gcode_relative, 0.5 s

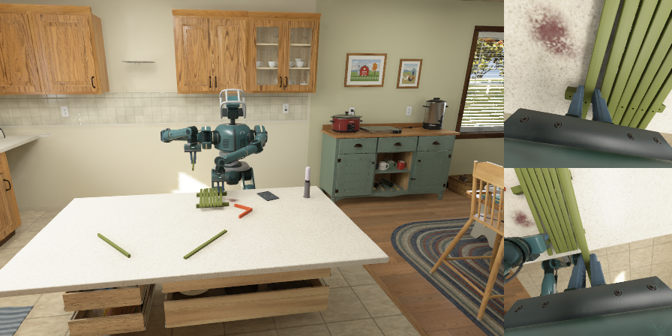R 431 -307 1006, 0 0 -100, 0 -100 0, 10. L 465 -132 803, 0 0 -100, -7 -100 0, 17. Base. Camera 2492 -236 1568, -95 15 -29, 16 99 0

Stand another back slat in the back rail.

T1 G91 G1 X0.0 Y0.0 Z0.0 A0.0 B0.0 C0.0 S0.0
T2 G91 G1 X-0.7 Y1.3 Z-1.4 A0.0 B0.0 C0.0 S0.0
